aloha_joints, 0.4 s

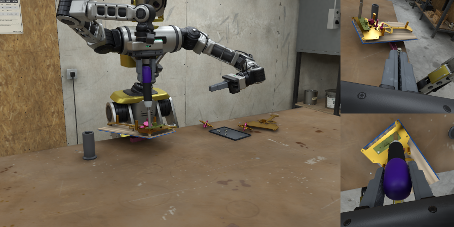R joints 122 40 -116 91 -66 85 44, 478 -211 265, 0 0 -100, 0 -100 0, 34. L joints 45 54 -54 95 -37 68 -86, 407 114 185, -17 -96 -21, -98 17 0, 2. Torso joints 373. Base. Camera 1568 -702 450, -85 46 -25, 47 88 -1
[0.786, 0.950, -0.948, 1.655, -0.647, 1.181, -1.500, 0.02, 2.129, 0.699, -2.027, 1.588, -1.158, 1.492, 0.772, 0.31, 0.373, 0.000, 0.000, 0.000]

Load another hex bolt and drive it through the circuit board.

[0.785, 0.951, -0.947, 1.657, -0.647, 1.181, -1.501, 0.03, 2.128, 0.693, -2.023, 1.575, -1.145, 1.506, 0.766, 0.22, 0.373, 0.000, 0.000, 0.000]
